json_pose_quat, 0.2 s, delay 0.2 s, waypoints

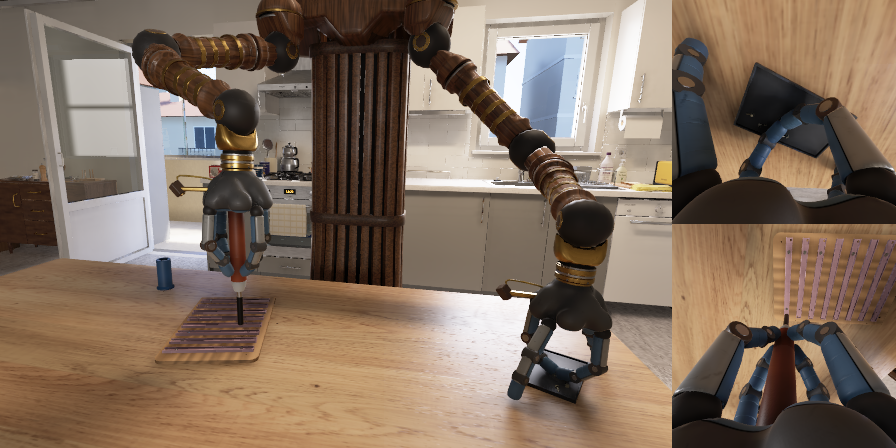R 728 -91 185, 6 -1 -100, -88 47 -5, 22, tips 0 -20 179, 21 -1 178, 1 21 177, -21 1 177. L 666 500 3, 4 -5 -100, -72 -70 0, 0, tips 0 7 162, 126 0 171, 0 -7 162, -146 0 158. Base. Camera 1362 241 408, -96 -21 -20, -22 98 1
{"right": {"position": [0.728, -0.091, 0.185], "rotation": [0.022, -0.512, 0.858, -0.019], "gripper": 0.022, "thumb": [0.000, -0.020, 0.179], "index": [0.021, -0.001, 0.178], "middle": [0.001, 0.021, 0.177], "ring": [-0.021, 0.001, 0.177]}, "left": {"position": [0.666, 0.500, 0.003], "rotation": [0.014, 0.920, -0.390, 0.030], "gripper": 0.000, "thumb": [0.000, 0.007, 0.162], "index": [0.126, 0.000, 0.171], "middle": [0.000, -0.007, 0.162], "ring": [-0.146, 0.000, 0.158]}, "base": [0.000, 0.000, 0.000]}

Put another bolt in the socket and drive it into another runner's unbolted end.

{"right": {"position": [0.716, -0.090, 0.193], "rotation": [0.053, -0.488, 0.870, 0.043], "gripper": 0.007, "thumb": [0.000, 0.010, 0.159], "index": [-0.021, -0.001, 0.146], "middle": [0.000, -0.019, 0.147], "ring": [0.018, -0.001, 0.148]}, "left": {"position": [0.667, 0.499, 0.014], "rotation": [0.019, 0.920, -0.389, 0.036], "thumb": [0.000, 0.005, 0.161], "middle": [0.000, -0.005, 0.160], "ring": [-0.137, 0.000, 0.165]}, "base": [0.000, 0.000, 0.001]}
